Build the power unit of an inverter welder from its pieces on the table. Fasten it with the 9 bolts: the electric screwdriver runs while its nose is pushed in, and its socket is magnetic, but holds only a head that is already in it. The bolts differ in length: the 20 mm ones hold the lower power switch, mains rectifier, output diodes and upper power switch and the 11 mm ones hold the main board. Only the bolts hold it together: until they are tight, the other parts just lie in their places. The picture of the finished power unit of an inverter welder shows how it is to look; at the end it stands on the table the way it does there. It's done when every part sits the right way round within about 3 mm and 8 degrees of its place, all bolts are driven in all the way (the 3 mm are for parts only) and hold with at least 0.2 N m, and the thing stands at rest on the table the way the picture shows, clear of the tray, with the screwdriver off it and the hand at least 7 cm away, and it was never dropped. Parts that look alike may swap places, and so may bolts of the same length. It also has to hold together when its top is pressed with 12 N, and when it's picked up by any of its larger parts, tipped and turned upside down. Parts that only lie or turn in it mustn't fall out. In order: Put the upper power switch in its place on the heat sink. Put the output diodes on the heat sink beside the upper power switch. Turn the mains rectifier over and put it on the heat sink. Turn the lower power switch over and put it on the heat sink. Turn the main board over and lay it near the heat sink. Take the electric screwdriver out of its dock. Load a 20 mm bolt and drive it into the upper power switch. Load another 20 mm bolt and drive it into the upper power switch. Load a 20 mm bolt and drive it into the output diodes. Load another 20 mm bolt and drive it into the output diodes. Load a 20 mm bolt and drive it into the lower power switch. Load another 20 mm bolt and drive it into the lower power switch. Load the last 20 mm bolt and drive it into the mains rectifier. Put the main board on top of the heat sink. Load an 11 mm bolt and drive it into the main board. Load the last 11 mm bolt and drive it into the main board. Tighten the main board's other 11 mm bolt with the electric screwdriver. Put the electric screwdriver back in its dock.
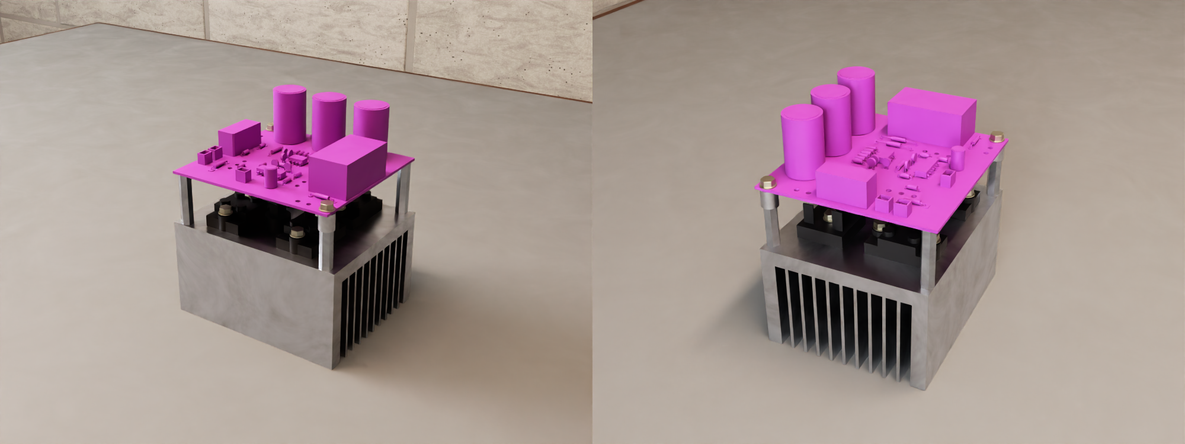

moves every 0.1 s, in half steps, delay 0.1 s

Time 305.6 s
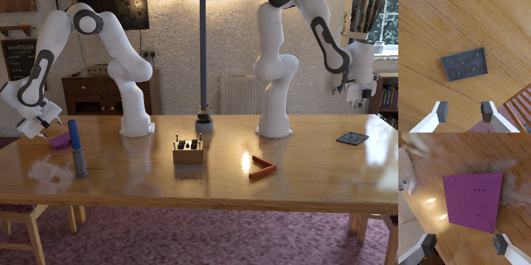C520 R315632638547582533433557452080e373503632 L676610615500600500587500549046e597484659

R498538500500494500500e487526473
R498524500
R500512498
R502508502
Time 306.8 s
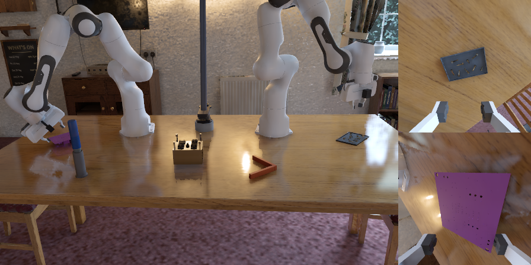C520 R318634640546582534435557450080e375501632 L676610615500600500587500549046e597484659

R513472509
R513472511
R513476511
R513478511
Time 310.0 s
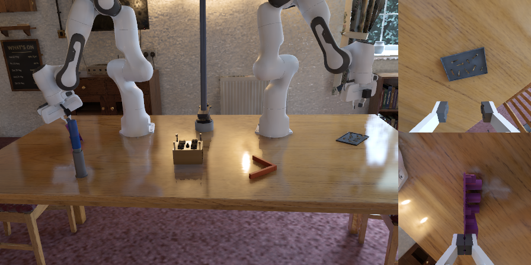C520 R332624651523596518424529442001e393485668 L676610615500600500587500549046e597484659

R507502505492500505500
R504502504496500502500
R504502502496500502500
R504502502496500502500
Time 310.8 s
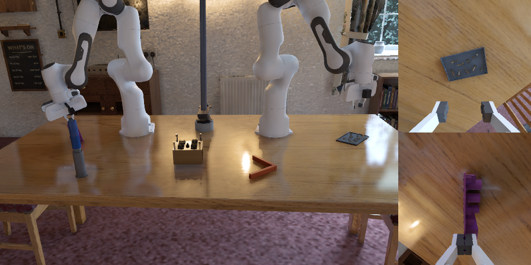C520 R333624652515598512422519440001e396485675 L676610615500600500587500549046e597484659

R502502504496500502500
R504502504496500502500
R504502502496500502500
R502502502496500502500
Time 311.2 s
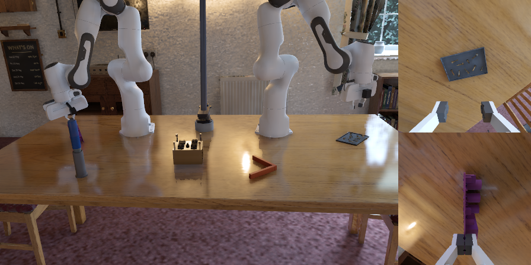C520 R334624653513599510422516440001e397485676 L676610615500600500587500549046e597484659

R502502502498500502500
hold
hold
R500500500
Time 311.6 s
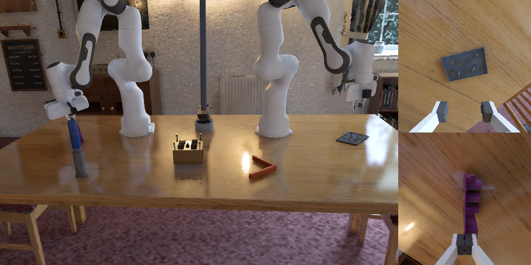C520 R334624653511599509421514440001e398485677 L676610615500600500587500549046e597484659

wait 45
R500500500500500500523
hold
hold
hold
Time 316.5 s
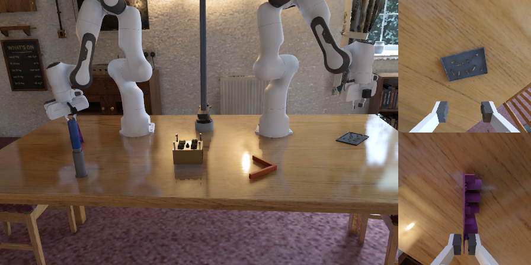C520 R334624653511599509421514440023e398485677 L676610615500600500587500549046e597484659

hold
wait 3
R500494500
R498480498
R492466497502492496500
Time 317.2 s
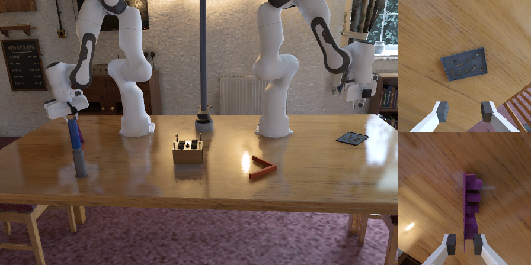C520 R334622653511599509422514440024e400485679 L676610615500600500587500549046e597484659

R485458495503476488500
R483464496506462479500
R479476494507452471500
R479488494505446467520
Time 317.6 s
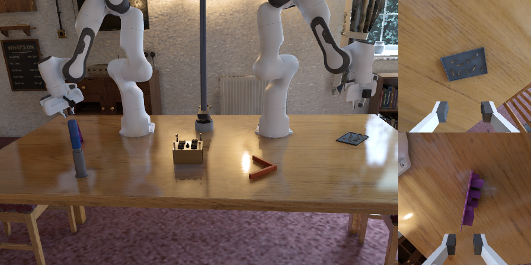C520 R331615652521596516441526423024e399485679 L676610615500600500587500549046e597484659

R477496494503446466500
R479504494500448464500
R481512494500450462500
R485516493498450460500
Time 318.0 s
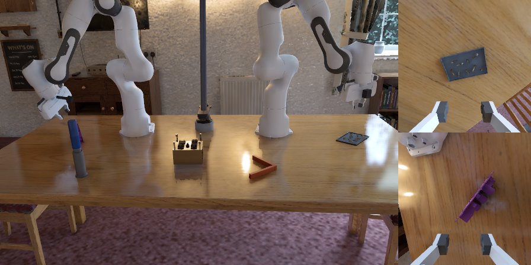C520 R327616650538588528484536408044e390486660 L676610615500600500587500549046e597484658

R487520493494452458500
R489522495492454457500
R492524497489456455500
R494524497489458455500
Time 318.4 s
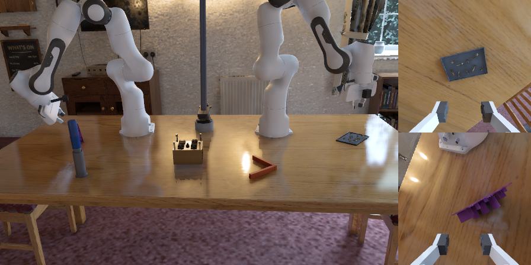C520 R324620649552576539528528408044e381494641 L676610615500600500587500548046e597484658

R494524499488462457500
R496520498488468459500
R498516498488476465500
R498514498491482475500
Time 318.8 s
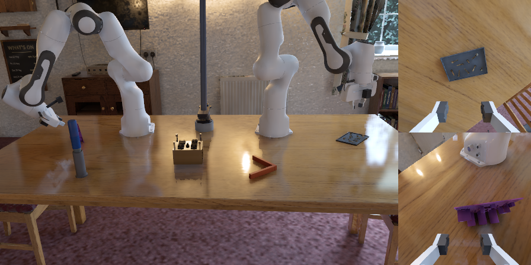C520 R324625648562563547556507417044e372503632 L676610615500600500587500548046e597484658

R498508500494488484500
R500504500497494490500
hold
hold
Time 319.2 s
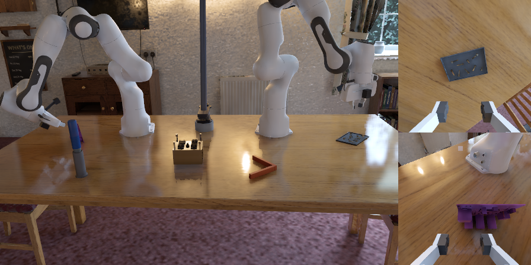C520 R324626649565559549561500421044e370506630 L676610615500600500587500549046e597484659

hold
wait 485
R500502502 L500498500500500500463
R509510507 L504494502500504500500
R519520514 L508498501500510500500
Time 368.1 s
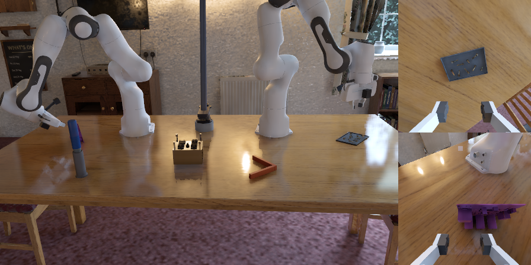C520 R324627649564559549560500420044e370506630 L676609615500600500588500548045e597484659

R528526519 L514522501500518500500
R530528521e503504492 L518552500500524500500
R524520516 L518572500500524500500
R515514511500498500460 L520578502500522500500
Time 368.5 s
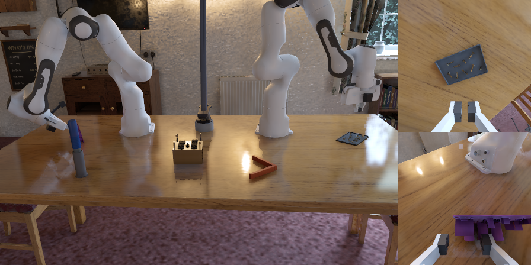C520 R330632653565558549561500420044e370506629 L679618615499600500594501533008e606485647

R507506507500500500460 L517570504500518498500
R502502504500500500460 L512554503502514498500
R500500502500500502463 L510542501502510498500
L508542501500508498500
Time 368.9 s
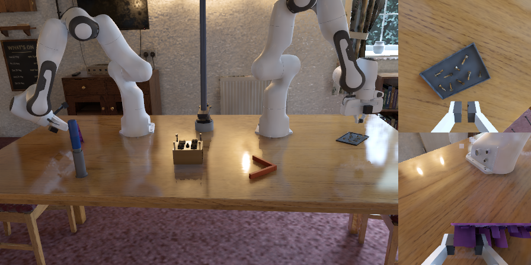C520 R331633654564559549561500421025e370506629 L682630616499600500598501522008e614490627

R500500500500500500500 L508544501500508498500
L510546501500510500500
L508538501500510500500
L504526502500506500500
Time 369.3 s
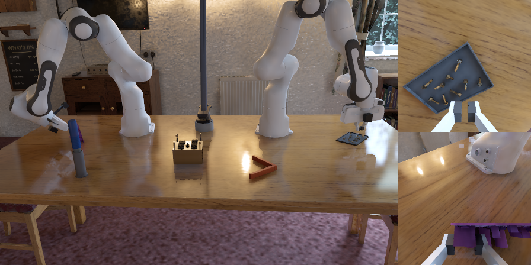C520 R331633654564559550561500421025e370506629 L684639616499600500599500515008e622495619

L502512500
R500498500
R500486500 L500500500
R500470498
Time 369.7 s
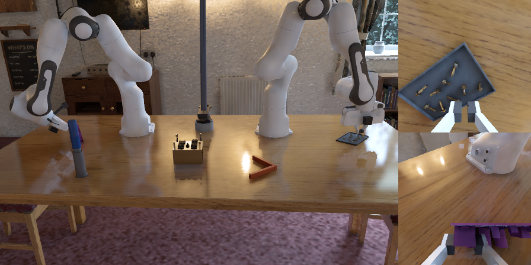C520 R331632654564558550561500421025e370506630 L684641616500600500599500514008e624496618

R499442494498500502500
R501416490497500506500
R500398484495500511500
R504394480495502511500
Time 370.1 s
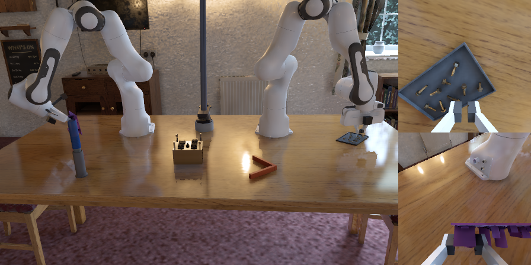C520 R331616652561563548561501421025e380495641 L684641616500600500599500514008e624496619

R504392476495502511500
R504392478495500511500
R504392478493500511500
R506392475493500511500
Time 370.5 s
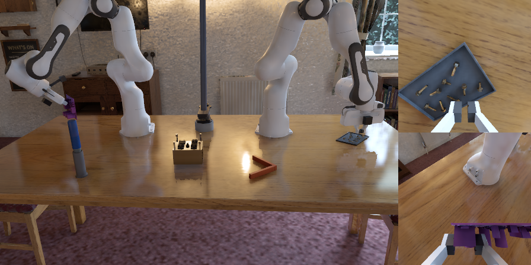C520 R332590647554572544560503420025e392486662 L684641616500600500599500514008e624496619

R507394469493502513500
R508398461493502513500
R511410445493500515500
R513424426493500515500
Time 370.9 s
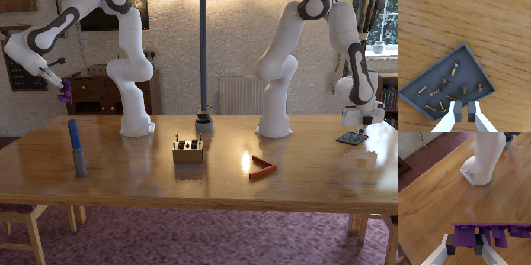C520 R334572639547579540559506419025e401484677 L684641616500600500599500514008e624496619

R517444410493502515500
R518464400491502513500
R522484393491500513500
R521494391491500513500
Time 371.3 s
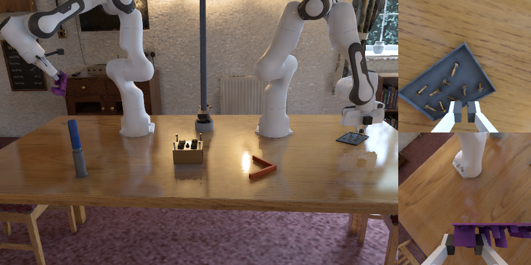C520 R337564618538585535558508419025e402484676 L684641616500600500599500514008e624496618

R523500391491502513500
R523502391491502513500
R530504393491500513500
R534502394491500515500
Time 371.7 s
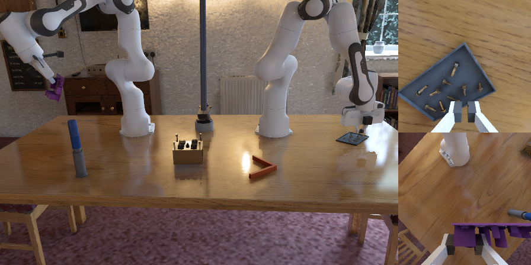C520 R344564593529591530556509418025e401484668 L684641616500600500599500514008e624496618

R544502399491502515500
R553502404489502515500
R564502411489500515500
R572500418489500515500
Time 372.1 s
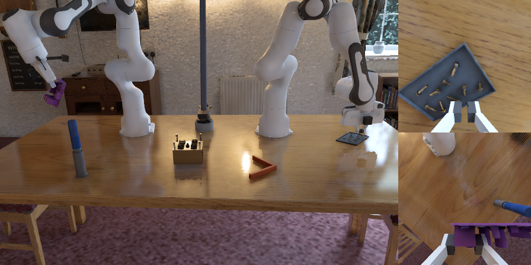C520 R354564575520595525554511417025e402484663 L684641616500600500599500514008e624496618

R584500431489502515500
R593500443489502515500
R600500456489500515500
R605500465489500515500
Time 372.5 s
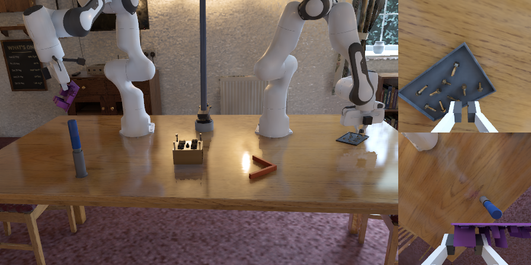C520 R376564562508598518551511415025e406483664 L684641616500600500599500514008e624496619

R606500475491500513500
R607500481491500513500
R607500483491500513500
R607500483491500511500
